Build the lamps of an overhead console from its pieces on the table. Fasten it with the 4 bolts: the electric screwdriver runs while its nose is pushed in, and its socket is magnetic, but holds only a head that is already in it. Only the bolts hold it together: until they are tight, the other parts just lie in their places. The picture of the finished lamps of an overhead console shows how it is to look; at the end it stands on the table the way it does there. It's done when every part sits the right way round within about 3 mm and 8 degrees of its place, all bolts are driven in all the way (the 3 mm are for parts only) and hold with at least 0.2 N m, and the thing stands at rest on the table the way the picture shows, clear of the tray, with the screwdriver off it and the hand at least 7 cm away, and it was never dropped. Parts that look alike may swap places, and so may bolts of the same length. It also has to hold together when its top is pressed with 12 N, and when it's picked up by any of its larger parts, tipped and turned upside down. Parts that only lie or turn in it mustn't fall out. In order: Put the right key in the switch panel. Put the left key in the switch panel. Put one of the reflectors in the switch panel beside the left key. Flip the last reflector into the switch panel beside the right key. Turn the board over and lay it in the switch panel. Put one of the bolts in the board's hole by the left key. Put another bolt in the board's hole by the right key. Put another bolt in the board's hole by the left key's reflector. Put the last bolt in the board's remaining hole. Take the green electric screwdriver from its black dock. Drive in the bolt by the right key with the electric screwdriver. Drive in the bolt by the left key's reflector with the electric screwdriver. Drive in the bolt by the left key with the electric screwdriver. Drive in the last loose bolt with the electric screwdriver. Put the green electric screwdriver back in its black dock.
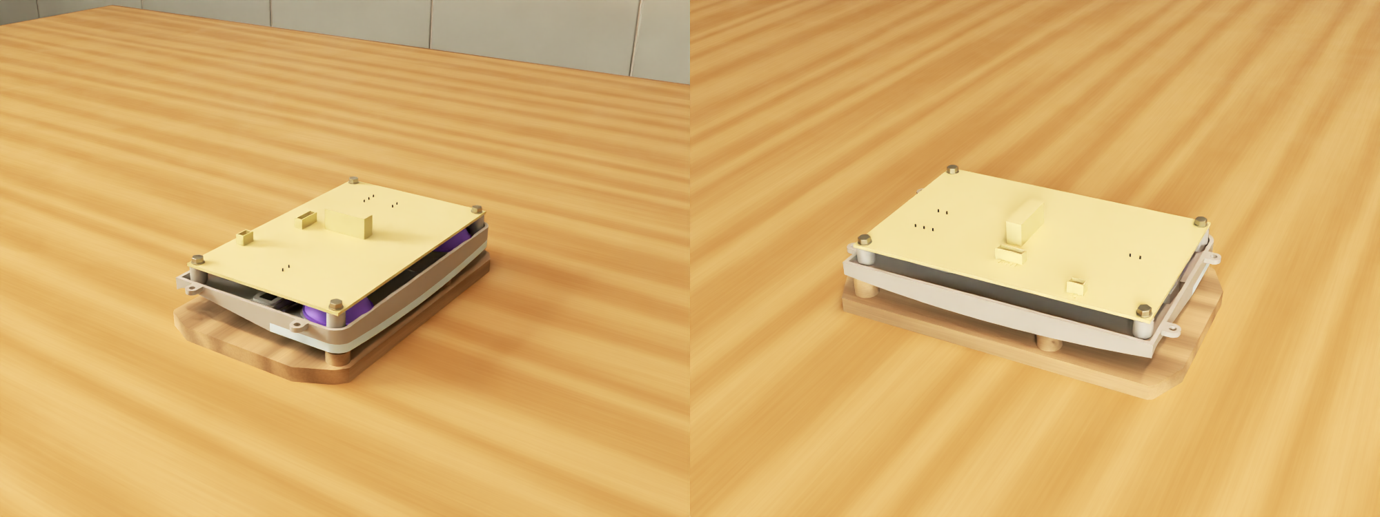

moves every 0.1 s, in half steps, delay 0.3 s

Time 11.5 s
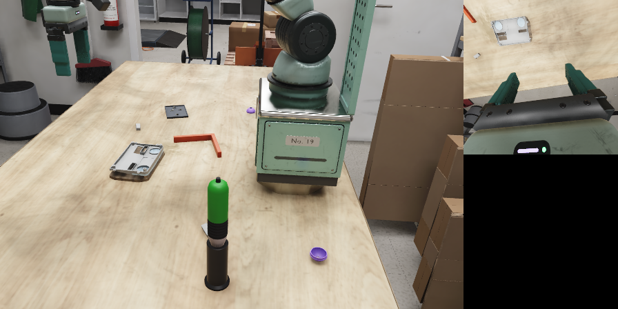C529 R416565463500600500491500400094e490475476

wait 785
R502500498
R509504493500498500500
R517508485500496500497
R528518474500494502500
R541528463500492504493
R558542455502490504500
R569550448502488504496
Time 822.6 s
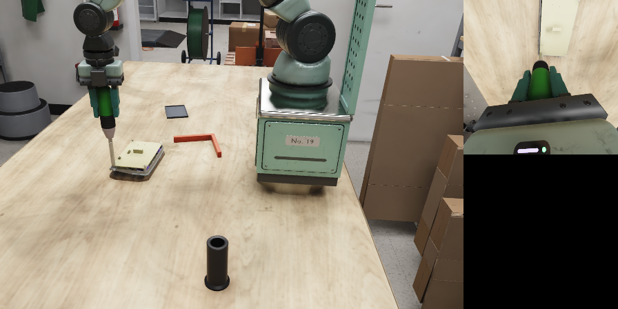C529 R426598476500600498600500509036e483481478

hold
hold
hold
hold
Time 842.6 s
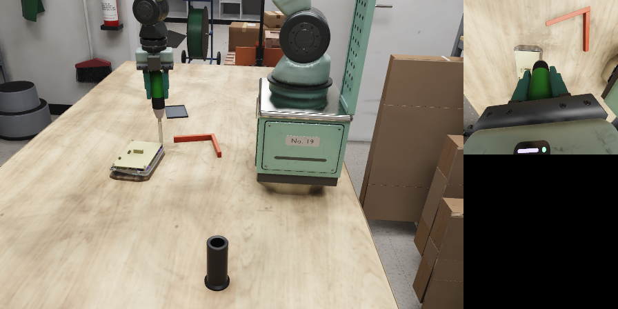C529 R454597507501600500600499509036e497471496

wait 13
R500500500
R500502502
R502506500
R502510500
R502514500
R500514500
R500514500
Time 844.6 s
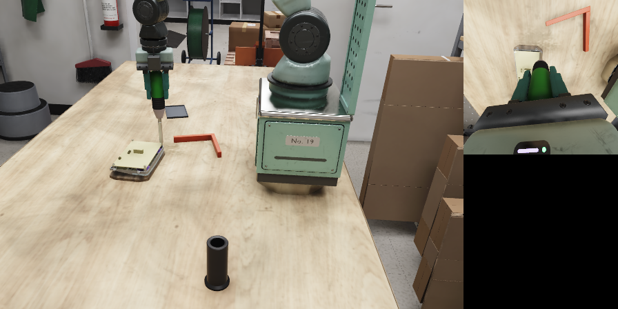C529 R454597507501600500600499509036e497471496

R500516500
R502520500
R502520498
R504524498
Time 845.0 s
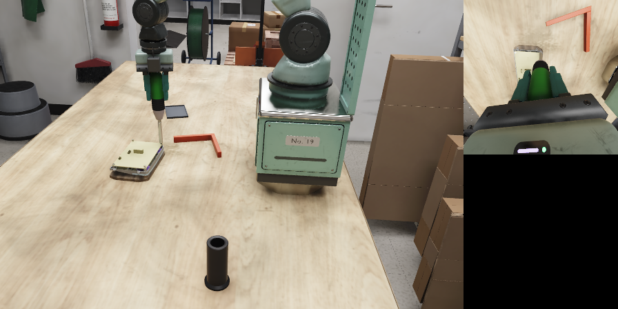C529 R453598507501600500600499509036e496471496

hold
R504524498
hold
R504526498
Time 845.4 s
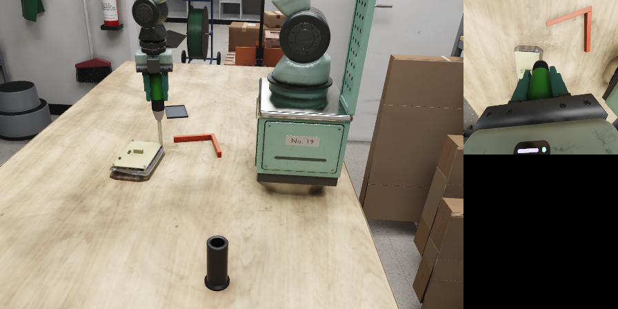C529 R453599507501600500600499509036e496472496

hold
hold
hold
hold
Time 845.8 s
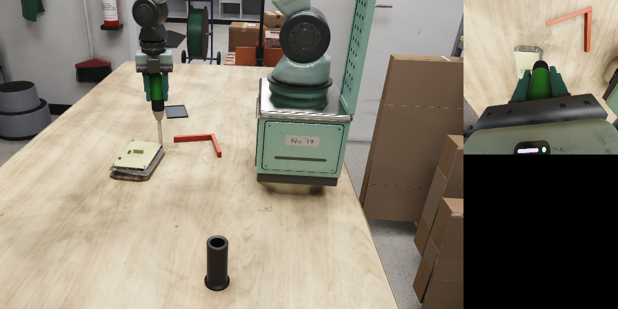C529 R453599507501600500600499509036e495472496

R504526498
hold
R502526496
hold
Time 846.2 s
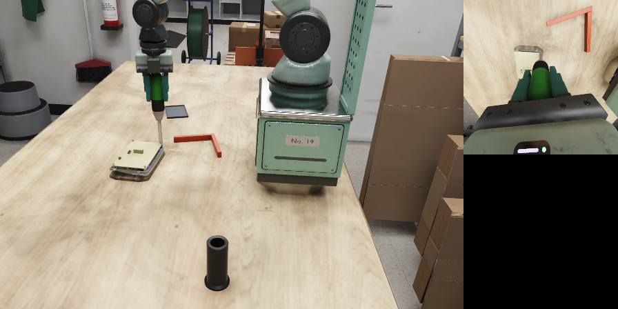C529 R453599507501600500600499509036e495472496

R502526498
R504524500
hold
R504524498
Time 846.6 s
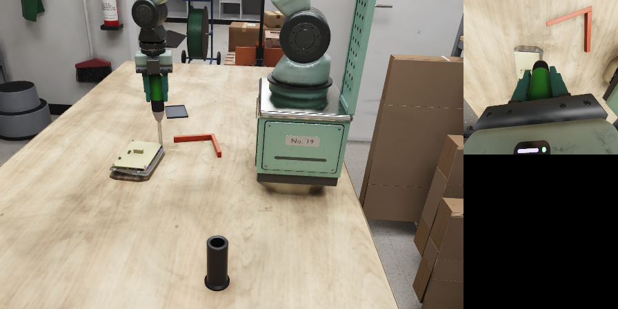C529 R453599507501600501600499509036e495472496

hold
R504524498500500500500
hold
hold
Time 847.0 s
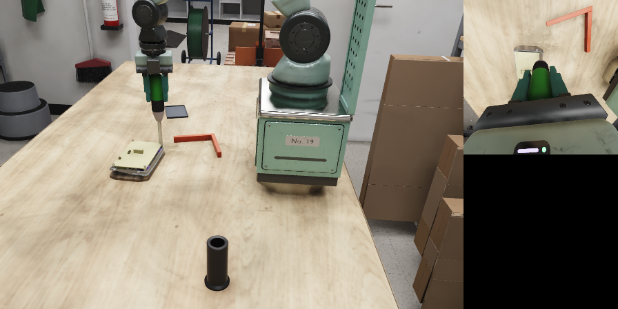C529 R453599507501600500600499509036e495472496

hold
hold
hold
hold
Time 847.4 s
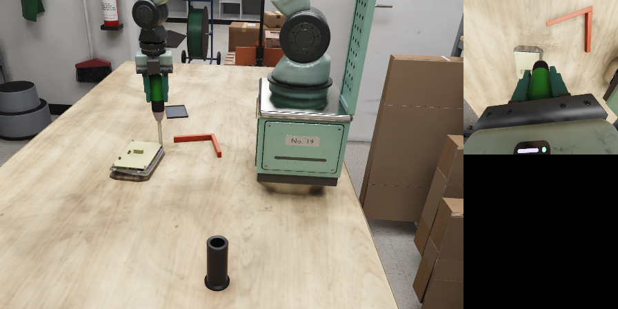C529 R453599507501600500600499509036e495472496

hold
hold
hold
hold
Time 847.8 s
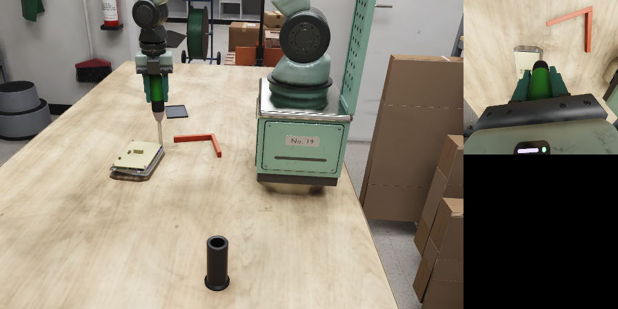C529 R453599507501600500600499509036e495472496

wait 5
R502518498
R502510498
R502502498
R502494498
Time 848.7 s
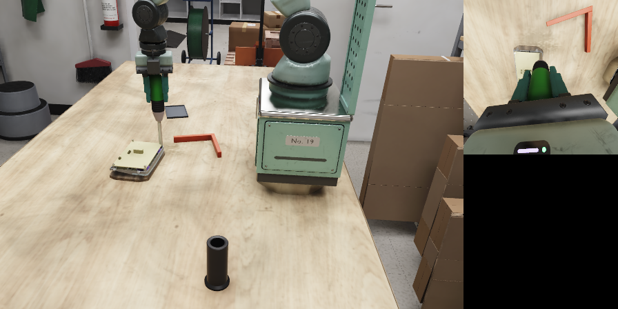C529 R453599507501600500600499509036e495472496

R502490498
R502494500
hold
hold
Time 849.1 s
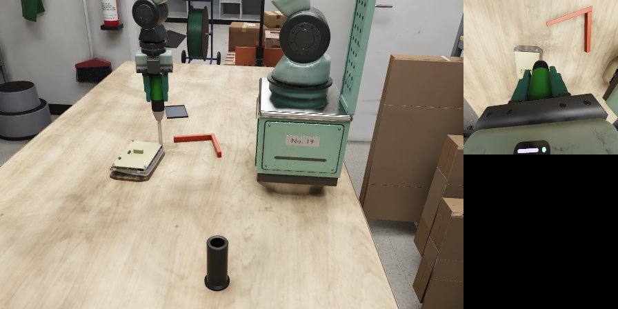C529 R453599507501600500600499509036e496472496

hold
hold
hold
hold
